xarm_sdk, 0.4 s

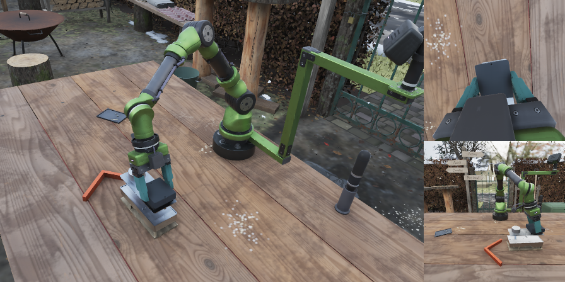R 438 171 130, -3 32 -95, 100 7 -1, 69. Camera 760 763 756, -53 -63 -56, -79 60 7
arm.set_servo_cartesian([438.5, 171.5, 130.1, -179.7, -18.5, 93.9])
arm.set_gripper_position(620)

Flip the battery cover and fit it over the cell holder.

arm.set_servo_cartesian([438.6, 171.5, 127.5, -179.6, -18.5, 93.9])
arm.set_gripper_position(530)
